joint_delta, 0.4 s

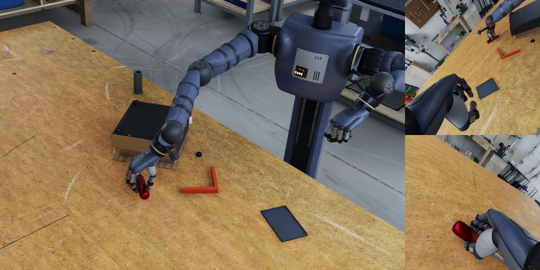R joints 78 24 -93 37 54 -59 75, 762 -344 39, 3 3 -100, 70 -72 0, 24, tips 15 27 124, 22 67 125, 4 64 125, -13 64 122, -28 63 109. L joints 130 61 -120 114 102 -52 12, 509 212 278, 0 0 -100, -79 61 0, 2, tips 18 -34 106, 18 -60 108, 7 -43 75, -10 -40 66, -21 -39 59. Torso joints 632. Base. Camera 1912 376 1152, -76 -34 -55, -44 89 6

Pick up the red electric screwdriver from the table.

R517501506512500477496485t501533487i498481494m500489495r501494498l500501500 L501501500501500500500500t500500500i500500500m500500500r499500499l500500499 B500500500
